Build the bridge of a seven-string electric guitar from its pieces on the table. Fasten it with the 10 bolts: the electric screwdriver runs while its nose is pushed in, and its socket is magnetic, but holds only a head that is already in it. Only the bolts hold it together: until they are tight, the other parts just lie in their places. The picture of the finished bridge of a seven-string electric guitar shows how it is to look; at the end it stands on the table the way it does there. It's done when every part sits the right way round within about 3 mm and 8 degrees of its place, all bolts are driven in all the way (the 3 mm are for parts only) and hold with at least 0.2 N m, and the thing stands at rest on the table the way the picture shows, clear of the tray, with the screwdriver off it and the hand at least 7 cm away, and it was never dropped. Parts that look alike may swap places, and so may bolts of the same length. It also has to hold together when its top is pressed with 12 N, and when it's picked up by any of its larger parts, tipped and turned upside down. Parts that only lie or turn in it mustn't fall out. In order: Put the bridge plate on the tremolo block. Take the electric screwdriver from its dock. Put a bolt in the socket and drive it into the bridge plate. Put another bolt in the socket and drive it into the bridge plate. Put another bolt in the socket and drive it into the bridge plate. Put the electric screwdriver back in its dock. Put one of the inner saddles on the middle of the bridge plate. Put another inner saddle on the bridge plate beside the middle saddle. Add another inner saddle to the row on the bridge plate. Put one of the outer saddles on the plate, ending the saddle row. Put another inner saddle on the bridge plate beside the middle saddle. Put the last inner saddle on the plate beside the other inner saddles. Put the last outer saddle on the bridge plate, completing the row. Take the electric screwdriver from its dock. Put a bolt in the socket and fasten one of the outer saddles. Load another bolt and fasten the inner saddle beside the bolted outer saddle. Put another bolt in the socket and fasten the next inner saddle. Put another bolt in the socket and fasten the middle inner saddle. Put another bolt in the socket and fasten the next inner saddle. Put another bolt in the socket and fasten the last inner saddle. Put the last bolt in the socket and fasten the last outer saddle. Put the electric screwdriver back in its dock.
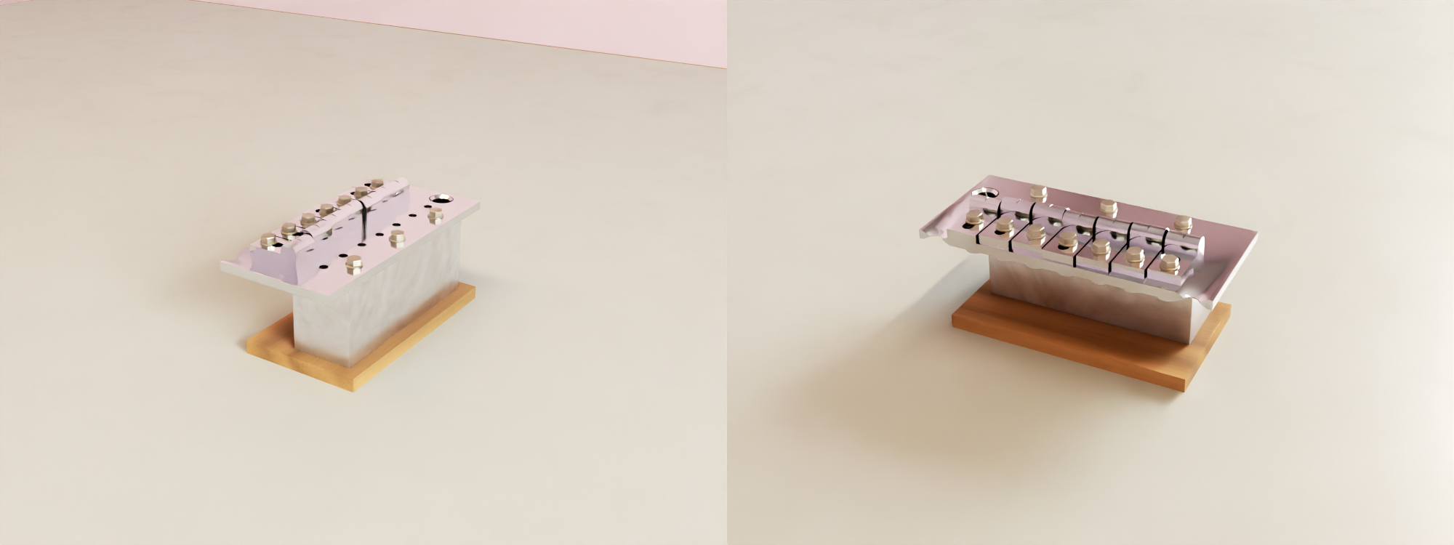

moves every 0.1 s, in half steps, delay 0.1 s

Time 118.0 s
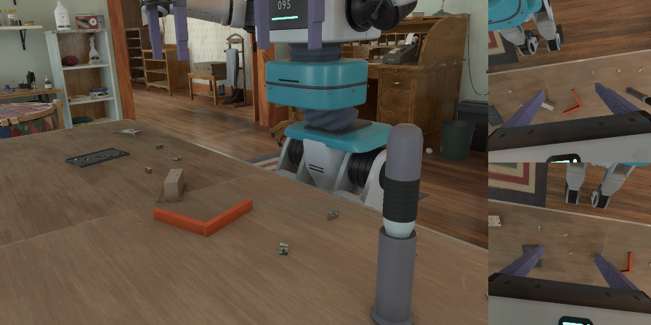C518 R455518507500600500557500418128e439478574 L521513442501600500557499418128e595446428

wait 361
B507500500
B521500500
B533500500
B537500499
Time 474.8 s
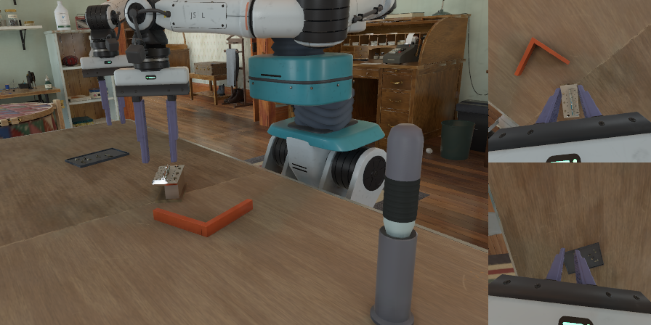C518 R414559519500600500404500472024e426476591 L459561436497600498400497492042e531500415

R469518511500584500500 L542434459498468508500e555468467
R469518511500588500497e500500500 L549428455498464508505
R469518511500590500500 L553426454501462509500
R468520510501590502500 L552424452501462509506
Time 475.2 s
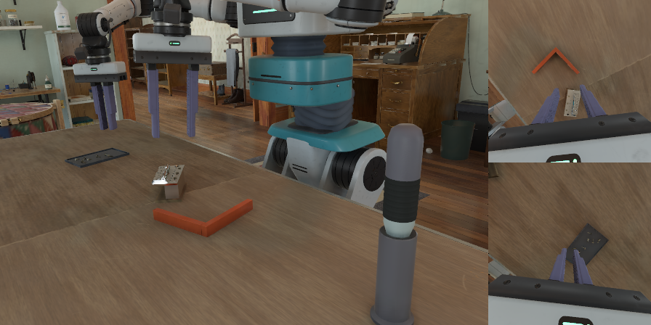C518 R407563521501600500407501536017e426478591 L468546427491599495406490467052e543493408

R472524509501590502500 L550424456501462509500
R474524508498590501500 L545424460500460510505
R475524510498590501500 L550430456501460509500
R475528510500588500503e497504492 L558436451502462511505
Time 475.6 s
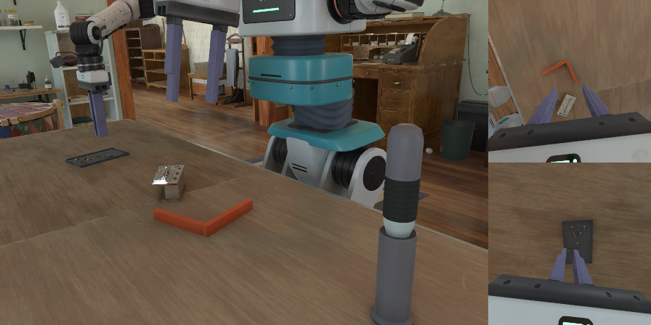C518 R400569523500600499458501591017e425480590 L481527416484598491424482438063e561487403

R477530508500588500500 L563448447502464511500
R480532509501584502500 L565458446503464512506
R483534507501572502500 L568470444505462511500
R486530505500560500503 L573478441505462511505
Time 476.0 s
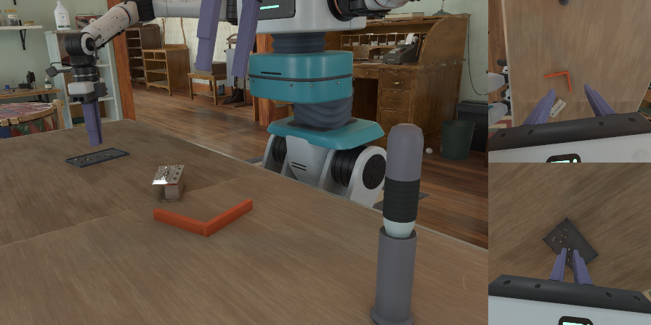C518 R396575524500600500513500599020e425481589 L493518405477597489443477421074e574484402

R491524504500544500495 L577490436505462511500
R493520504500530500500 L576496434506464513500
R497514502501516502500 L574498435507464514500
R498510501 L574498438507464514500
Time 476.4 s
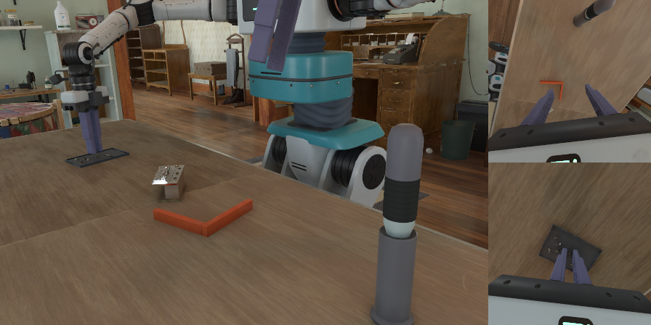C518 R393581525500600500543500590015e424484587 L512516390471595486474478406079e600485408

R500504500498500501500 L575498440507464514500
L577498436507464514500e569504538
R500500500500500500500e501496497 L577496431507464514500
L576496427509464513500
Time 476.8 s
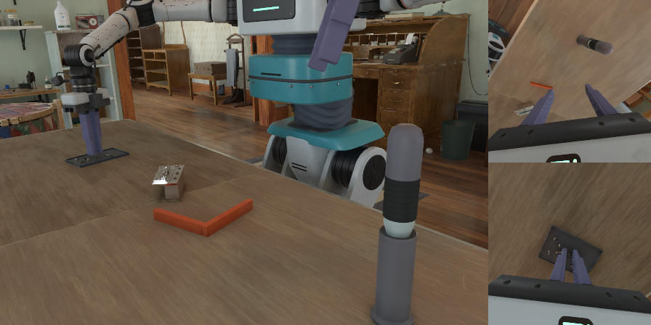C518 R393582525500600500543500590015e424485588 L529515375465592482503482402079e615486416

L575496430510464515500
L576498437508466516500
R500500500 L572502442510468515500
L561508444509470513500
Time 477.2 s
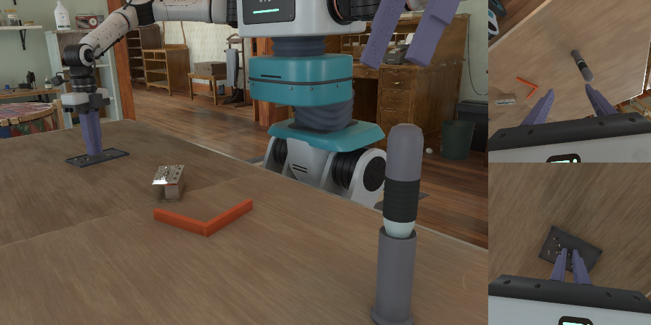C518 R393581525500600500543500590015e424484587 L544515362459589480527491404079e622485421

L540518449507476510500
L520530458504482507500
L499544467503490505500
L485554474502494503500
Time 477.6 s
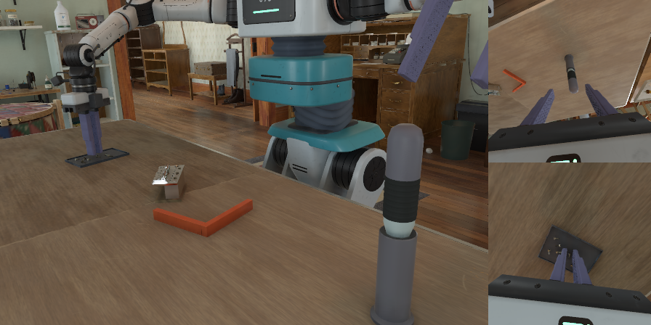C518 R393581525500600500543500590015e424484587 L551520352456587478543499410079e625485424

L473558482
L469556487
L473548489
L479536490
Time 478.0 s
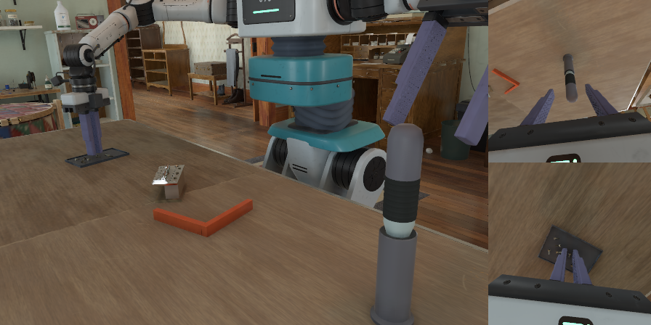C518 R393581525500600500543500590015e424484587 L545533348456587478544500410079e622485421

L486524493
L492514496
hold
L499500498
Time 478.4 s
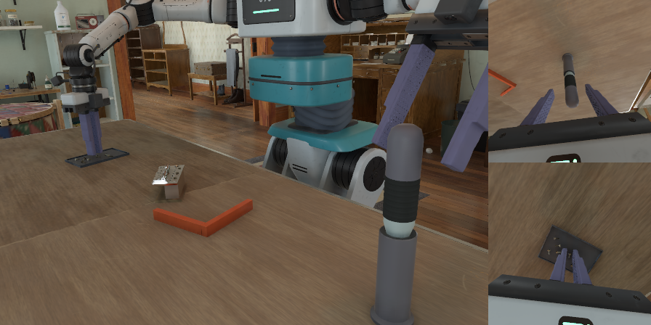C518 R393581525500600500543500590015e424484587 L543537347456587478544500410079e620486420

hold
L500500500
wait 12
R500500500500500500496 L500500500500500500490
R500502500 L499504498
R500504500500498500500 L495512496500500500481
R500504500500496500506 L490520492
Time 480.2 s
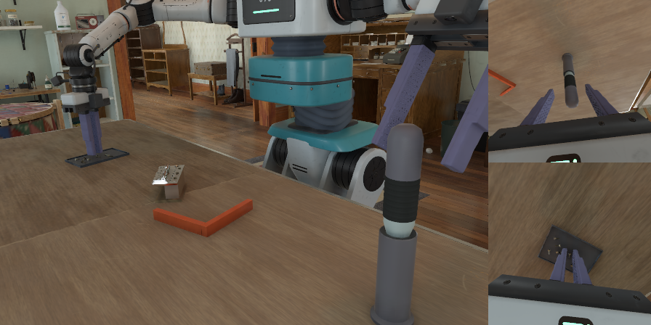C518 R393582525500600500543500590015e424484587 L543537347456587478544500410078e620486420

R502506499 L484526491500500500490
R500508500500498500500 L482532491
R500510500 L481534489
R500508500 L483530490
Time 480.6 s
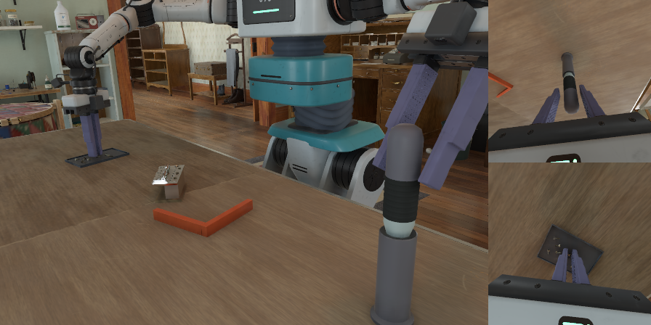C518 R393583525500600500541500591011e424485587 L539544344456587478544500410050e617487417

R500506500500500500489 L487528492
L490520492
L492514496500500500503
hold
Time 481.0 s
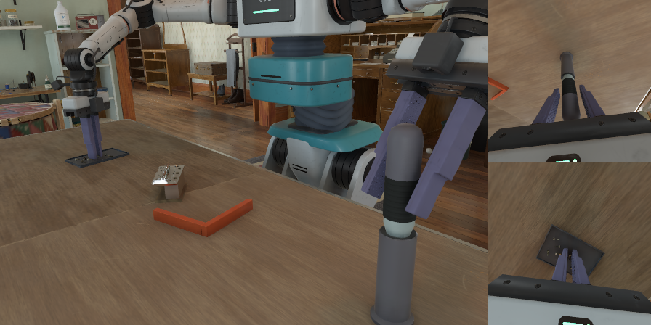C518 R393584525500600500541500591007e424486587 L536549343456587478544500410050e615488416

hold
L502500499500500500460
L502500499500500500460
L500500500500500500460
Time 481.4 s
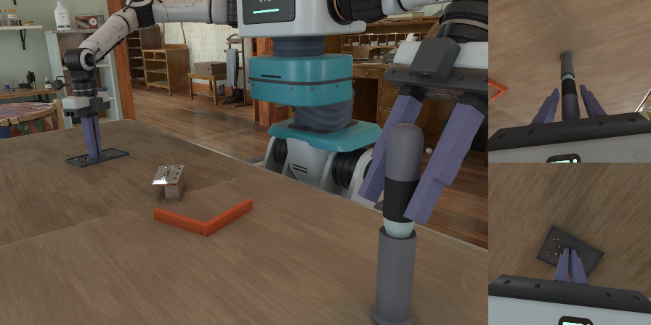C518 R393584525500600500541500591006e424486587 L536550342456587478544500410053e614488415

L498500501500500500460
L500500500500500500465
hold
hold
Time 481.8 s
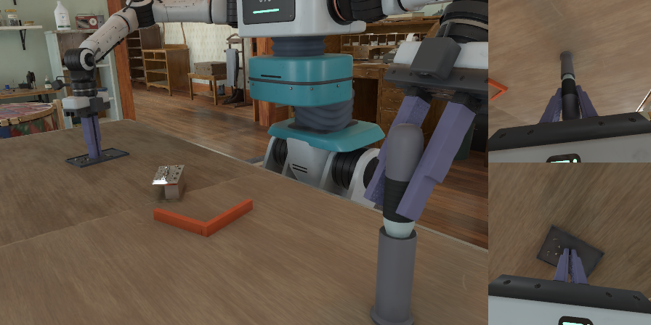C518 R393584525500600500541500591006e424486587 L536550343456587478544500410034e614488415

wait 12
R502498499 L501498497
R503494501 L501490497
R498490501 L501478497
R493488504 L501464497
R486490507500502500500 L502450499
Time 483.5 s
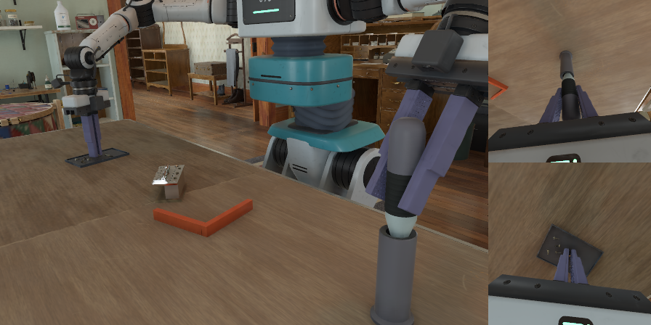C518 R393583525500600500541500591006e424485587 L536547342456587478544500410034e614488415

R477498508500504500500 L503440501
R477504506 L501432502
R488510503500502500500 L498428504
R496512501 L499426503
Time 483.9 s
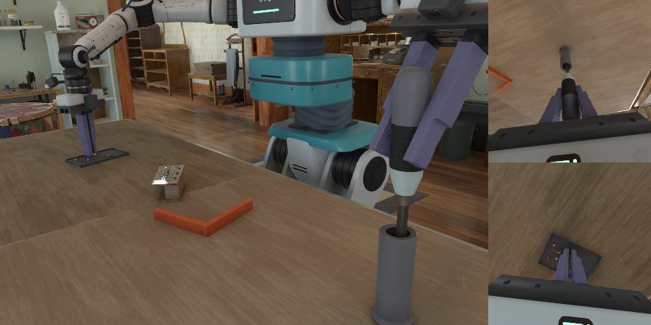C518 R389583526500600500543500590006e424486587 L536532342456587478544500410034e613487415

R500510500 L500424500
R500506500500500500515 L497428502e487490492
R500504500500500500504 L492436513
R500502500 L484448526
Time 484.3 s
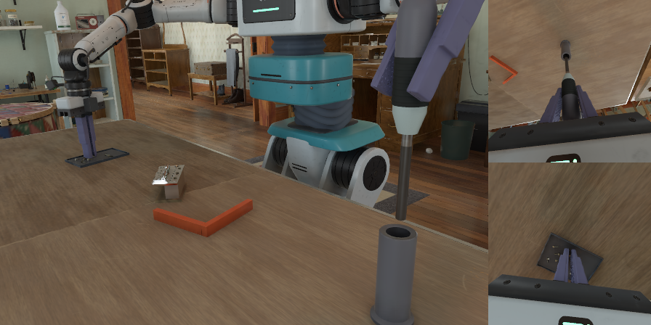C518 R389584526500600500543500590006e424486586 L536517344456587478544500410034e610486413

L471460539
L457474551
L443486565
L438496576
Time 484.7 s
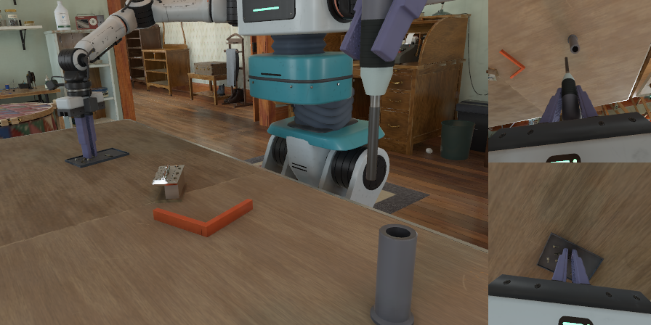C518 R389584526500600500543500590010e424486586 L529511352456587478544499410034e610486412

L439496578500500500500
L442496578
L440500582
L438504583e479494490
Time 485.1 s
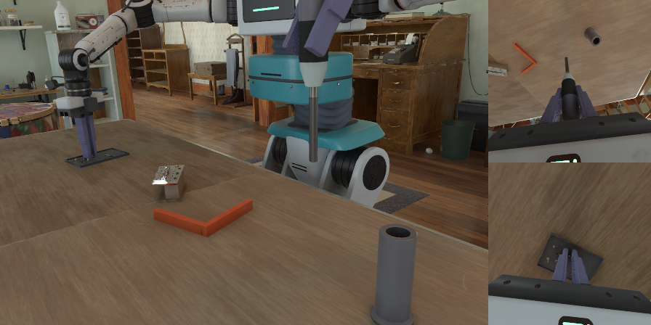C518 R389584526500600500543500590010e424486586 L515511370456587477545499411034e608486411

R501502502e501502504 L435504585
R504502499 L436502584e462494483
R511500498 L440504582
R514498493 L443502580e452492482
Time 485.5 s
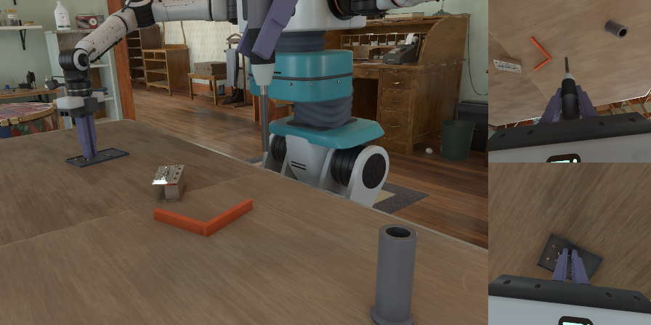C518 R390584526500600500543500590010e424485586 L500512390456587477545499411034e598485407

R516498492e501502504 L444504581
R516500492 L443502584e437490485
R512504497e499504503 L441502584
L441500584e423484489
